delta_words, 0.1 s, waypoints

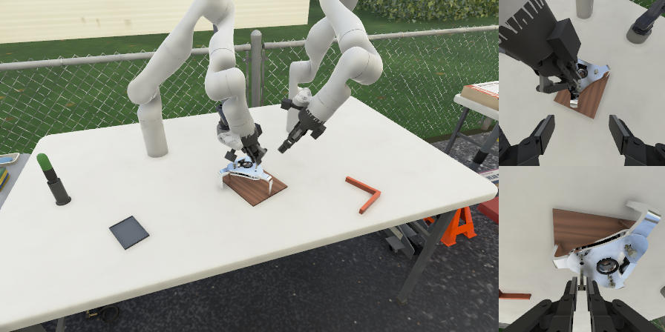R 17 543 817, 26 93 28, -74 0 68, 13. L 120 465 789, -49 84 25, 46 0 89, 76. Camera 679, 0 58 82, 100 0 0

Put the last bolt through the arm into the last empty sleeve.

R down 5 near 1 tipleft 1 close 13 L away 1 cw 1
